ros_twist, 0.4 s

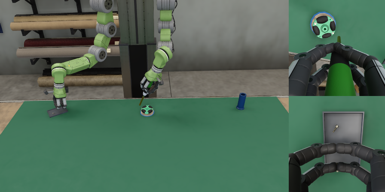R 429 -481 31, 10 -16 -98, -85 -53 1, 0, tips 18 -6 129, 18 5 128, -18 7 129, -18 -7 129. L 456 68 162, -9 -37 -92, 48 -83 29, 0, tips 21 0 142, 18 -7 146, -18 2 141, -18 10 146. Base. Camera 1722 96 963, -83 -3 -55, -1 100 -3

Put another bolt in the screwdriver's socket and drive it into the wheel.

right_twist: {linear: {x: 0.037, y: 0.186, z: 0.018}, angular: {x: 0.34, y: 0.37, z: 0.27}}
right_gripper: {position: 0.001}
right_thumb: {thumb_x: 0.000, thumb_y: 0.000, thumb_z: 0.000}
right_index: {index_x: 0.000, index_y: 0.000, index_z: 0.000}
right_middle: {middle_x: 0.000, middle_y: 0.000, middle_z: 0.000}
right_ring: {ring_x: 0.000, ring_y: 0.000, ring_z: 0.000}
left_twist: {linear: {x: -0.081, y: -0.177, z: -0.012}, angular: {x: -0.08, y: -0.76, z: -0.11}}
left_gripper: {position: 0.000}
left_thumb: {thumb_x: 0.000, thumb_y: 0.000, thumb_z: 0.000}
left_index: {index_x: 0.000, index_y: 0.000, index_z: 0.000}
left_middle: {middle_x: 0.000, middle_y: 0.000, middle_z: 0.000}
left_ring: {ring_x: 0.000, ring_y: 0.000, ring_z: 0.000}
cmd_vel: {linear: {x: 0.000, y: 0.000}, angular: {z: 0.000}}
